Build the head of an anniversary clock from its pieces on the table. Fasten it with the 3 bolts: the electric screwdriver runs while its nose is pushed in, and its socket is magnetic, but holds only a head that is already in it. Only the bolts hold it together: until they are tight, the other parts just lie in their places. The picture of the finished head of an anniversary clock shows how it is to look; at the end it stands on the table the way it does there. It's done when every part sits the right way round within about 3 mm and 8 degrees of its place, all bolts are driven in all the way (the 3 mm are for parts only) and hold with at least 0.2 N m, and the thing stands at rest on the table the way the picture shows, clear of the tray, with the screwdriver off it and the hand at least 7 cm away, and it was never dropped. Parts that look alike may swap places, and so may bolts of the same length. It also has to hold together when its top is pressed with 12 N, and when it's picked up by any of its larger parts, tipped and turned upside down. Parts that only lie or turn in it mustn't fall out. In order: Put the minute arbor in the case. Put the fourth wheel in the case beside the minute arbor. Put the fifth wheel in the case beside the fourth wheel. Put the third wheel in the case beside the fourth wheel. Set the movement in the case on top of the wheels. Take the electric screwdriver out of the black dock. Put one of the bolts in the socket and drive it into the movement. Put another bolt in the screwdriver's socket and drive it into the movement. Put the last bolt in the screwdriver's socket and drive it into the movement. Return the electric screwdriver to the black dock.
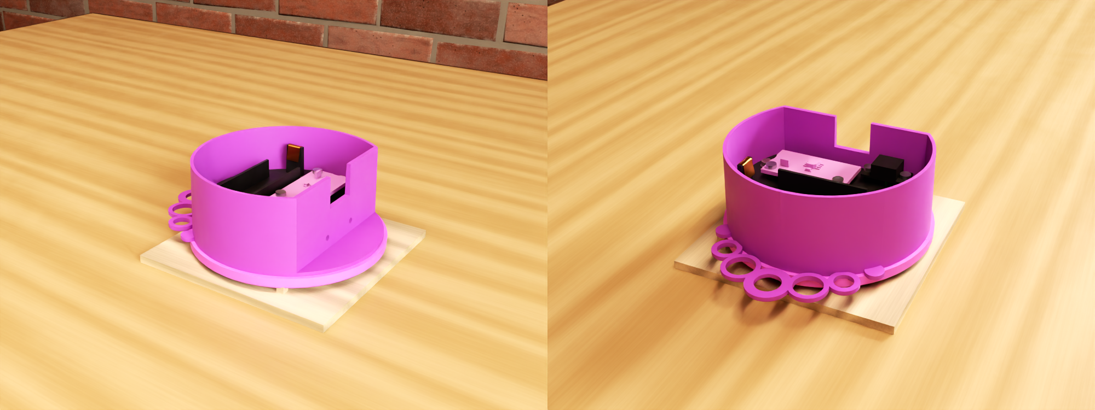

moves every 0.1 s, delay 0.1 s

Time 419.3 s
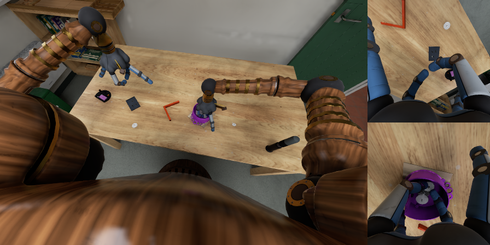C565 R538689354508600497406506467014t500484679i626500671m500517679r373500671e625586321 L419628375500600499482499402007t500513663i646500657m500486662r356500660e346582306

R500503499
R500502498
R501502498
hold
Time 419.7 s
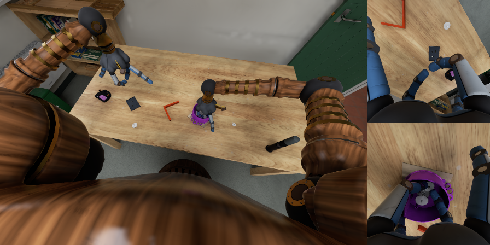C565 R538691354508600497406506467014t500484679i626500671m500517679r373500671e625588320 L419628375500600499482499402007t500513663i646500657m500486662r356500660e346582306

R501501499
hold
R500501499
R500501499
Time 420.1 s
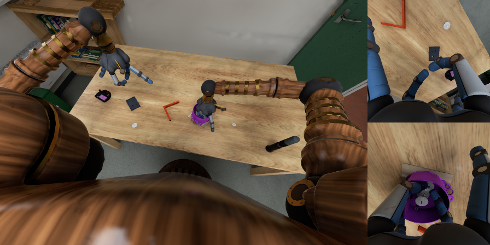C565 R538692354508600497406506467014t500484679i626500671m500517679r373500671e625588320 L419628375500600499482499402007t500513663i646500657m500486662r356500660e346582306

R501501499
hold
hold
hold
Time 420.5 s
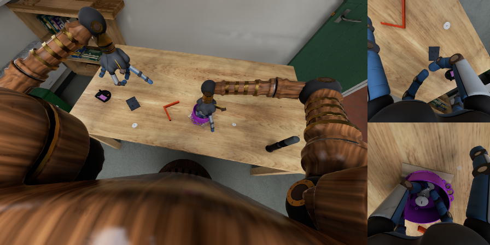C564 R538692354508600497406506467013t500484679i626500671m500517679r373500671e625588321 L419628376500600499482499402007t500513663i646500657m500486662r356500660e346582306

hold
hold
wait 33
R501499498
R501498498
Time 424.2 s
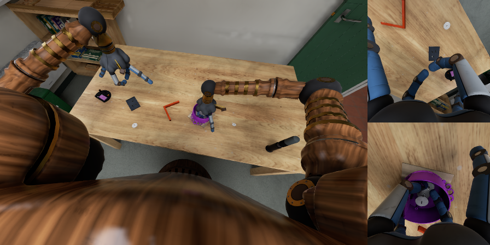C565 R538692354508600497406506467013t500484679i626500671m500517679r373500671e625588320 L419628376500600499482499402007t500513663i646500657m500486662r356500660e346582306

R501497499
R500497500
R500498499
hold
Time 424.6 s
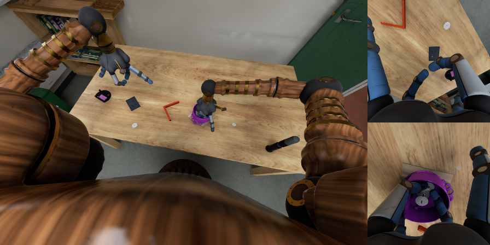C565 R538691354508600497406506467013t500484679i626500671m500517679r373500671e625588321 L419628375500600499482499402007t500513663i646500657m500486662r356500660e346582306

R501499499
hold
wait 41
R501500499502500501500
R501500499503500501500
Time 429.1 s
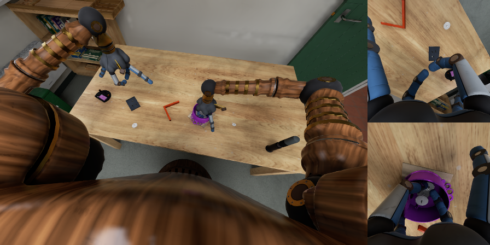C565 R538691354508600497406506467013t500484679i626500671m500517679r373500671e625588320 L419628375500600499482499402007t500513663i646500657m500486662r356500660e346582306

R501500498503500501500
R500501498
hold
R501501499
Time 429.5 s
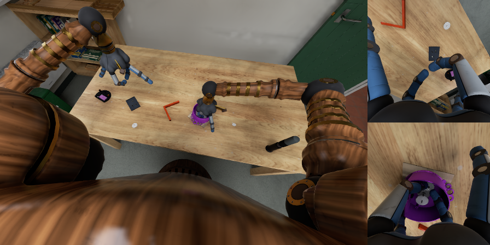C564 R538691354506600501406506467013t500484679i626500671m500517679r373500671e626588319 L419628375500600499482499402007t500513663i646500657m500486662r356500660e346582306

R501501499
R501501499
R501501499
hold
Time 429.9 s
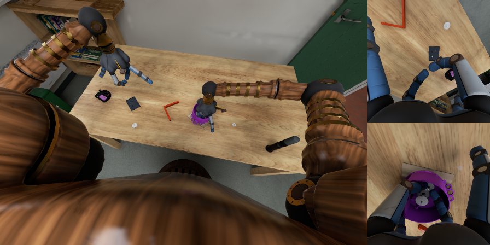C564 R538692354506600501406506467013t500484679i626500671m500517679r373500671e626588319 L419628376500600499482499402007t500513663i646500657m500486662r356500660e346582306

hold
R501502498
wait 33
R501501499
hold
R501500498
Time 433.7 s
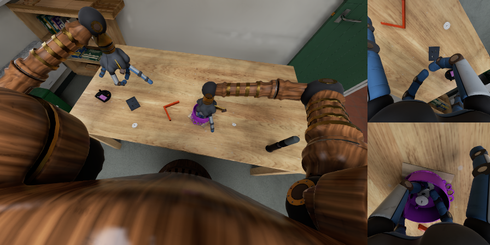C564 R538692354506600501406506467013t500484679i626500671m500517679r373500671e626588319 L419628376500600499482499402007t500513663i646500657m500486662r356500660e346582306

R500499498
R500498499
R500497499
R501497499
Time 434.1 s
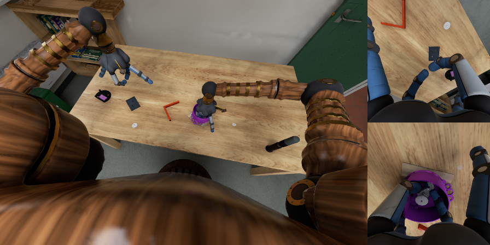C565 R538691354506600501406506467013t500484679i626500671m500517679r373500671e626588319 L419628375500600499482499402007t500513663i646500657m500486662r356500660e346582306

hold
hold
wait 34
R500499499501500500500
R501500499502500501500
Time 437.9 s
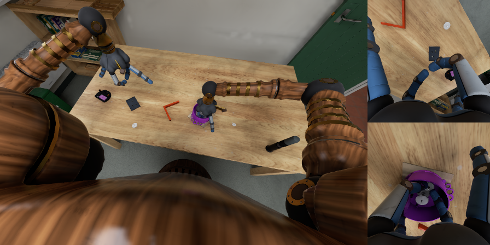C565 R538691354506600501406506467013t500484679i626500671m500517679r373500671e626588319 L419628375500600499482499402007t500513663i646500657m500486662r356500660e346582306

R501500499503499501500
R501500498503499501500
R501500498
R501501499
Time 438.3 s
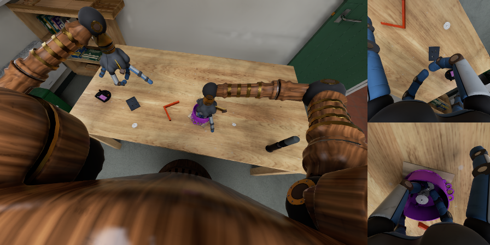C565 R538691354505600505406506466013t500484679i626500671m500517679r373500671e628588318 L419628375500600499482499402007t500513663i646500657m500486662r356500660e346582306

R501501499
R501501499
R501501499
hold
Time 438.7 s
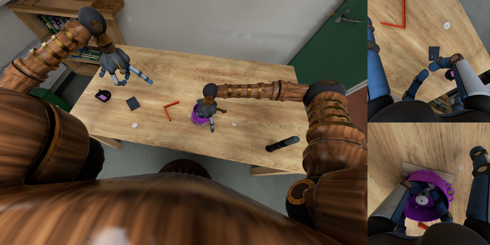C565 R538692354505600505406506466013t500484679i626500671m500517679r373500671e627589318 L419628376500600499482499402007t500513663i646500657m500486662r356500660e346582306

R501501498
R501502498
hold
hold
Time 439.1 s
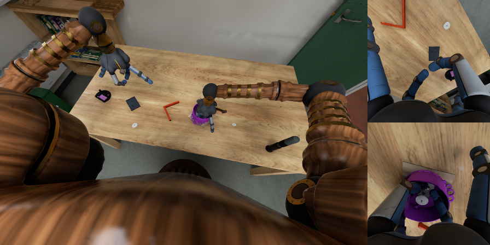C564 R538692354505600504406507466013t500484679i626500671m500517679r373500671e627589318 L419628376500600499482499402007t500513663i646500657m500486662r356500660e346582306

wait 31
R501501499
R501500499
R501498498
R501497498
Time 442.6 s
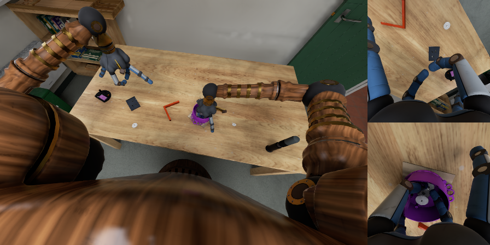C565 R538692354505600504406507466013t500484679i626500671m500517679r373500671e627589318 L419628376500600499482499402007t500513663i646500657m500486662r356500660e346582306

R501497499
R500497499
hold
hold
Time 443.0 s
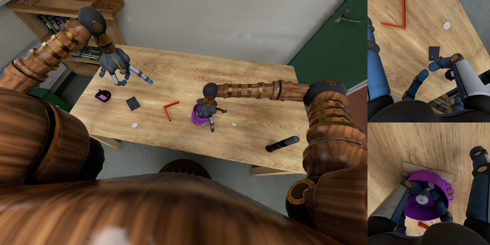C565 R538691354505600505406506466013t500484679i626500671m500517679r373500671e628588318 L419628375500600499482499402007t500513663i646500657m500486662r356500660e346582306

R501499499
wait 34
R501500499
R501500498501501500500
R501500497502501501500
R501501497502500501500
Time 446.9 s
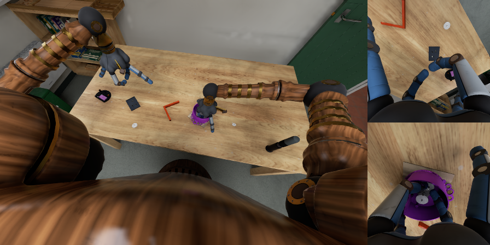C565 R538691353505600506406506467013t500484679i626500671m500517679r373500671e628589317 L419628375500600499482499402007t500513663i646500657m500486662r356500660e346582306

R501501497
hold
R500502498
hold
R501503498
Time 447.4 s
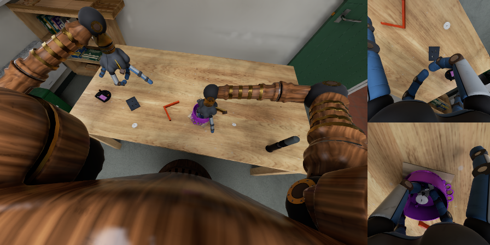C565 R538691353504600507406506467013t500484679i626500671m499517679r373500671e629589317 L419628376500600499482499402007t500513663i646500657m500486662r356500660e346582306

hold
hold
R501503498
hold
hold
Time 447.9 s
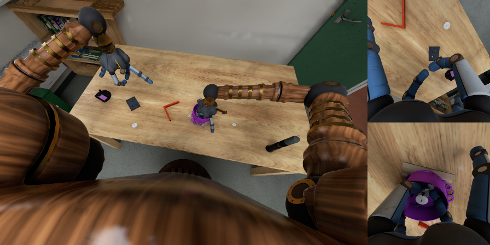C564 R538691354505600506406506467013t500484679i626500671m499517679r373500671e629589317 L419628376500600499482499402007t500513663i646500657m500486662r356500660e346582306

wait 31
R501502497
R501501497
R501500497e499498502
R500499497
R500498497
R500497498
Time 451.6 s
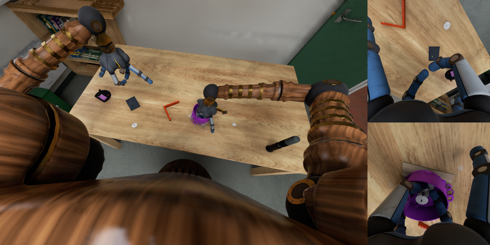C565 R538691353505600506406506467013t500484679i626500671m499517679r373500671e629588317 L419628375500600499482499402007t500513663i646500657m500486662r356500660e346582306

hold
hold
hold
hold
